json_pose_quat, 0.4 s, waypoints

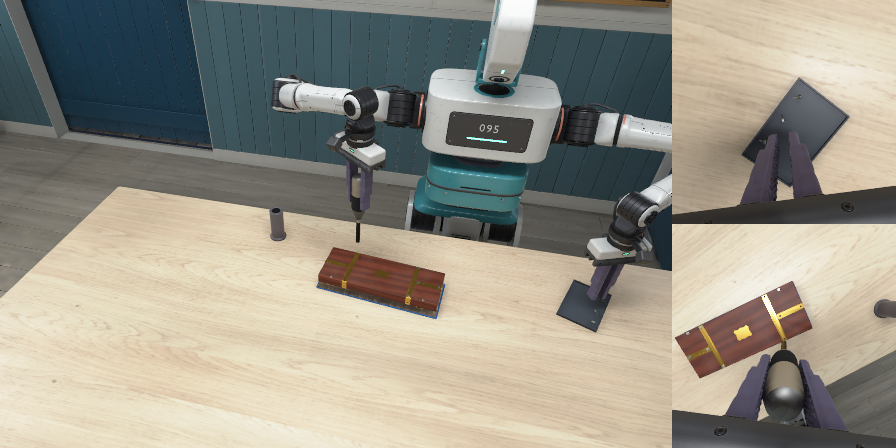R 350 -293 225, -1 2 -100, -64 -77 0, 37. L 361 317 50, 0 0 -100, 36 -93 0, 14. Base. Camera 1331 -130 938, -76 -17 -62, -22 97 0
{"right": {"position": [0.350, -0.293, 0.225], "rotation": [0.005, -0.940, 0.340, 0.008], "gripper": 0.037}, "left": {"position": [0.361, 0.317, 0.050], "rotation": [0.001, -0.983, -0.184, -0.002], "gripper": 0.014}, "base": [0.000, 0.000, 0.000]}

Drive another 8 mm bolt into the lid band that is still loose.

{"right": {"gripper": 0.000}, "left": {"position": [0.361, 0.317, 0.045], "rotation": [0.002, -0.983, -0.185, -0.003]}}
